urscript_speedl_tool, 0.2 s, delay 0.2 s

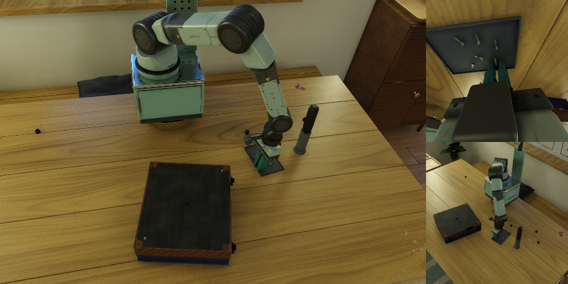R 216 955 785, -16 98 -8, 44 0 -90, 10. Camera 973, 3 73 68, 100 -5 0

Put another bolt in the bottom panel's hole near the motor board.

speedl(in_tool([0.000, 0.000, 0.000, 0.00, 0.00, 0.00]), a=5)
rq_move(254)
